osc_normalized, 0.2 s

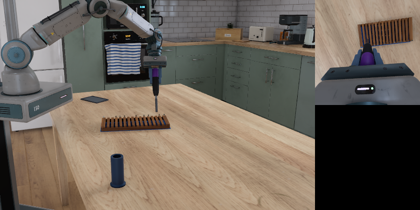R 534 372 191, 14 -37 -92, -93 -36 0, 32. Base. Camera 990 -1157 513, -27 93 -27, 96 28 0

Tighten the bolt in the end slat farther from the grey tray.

[-0.007, 0.093, -0.064, -0.015, -0.002, 0.034, 0.61, 0.000, 0.000, 0.000]
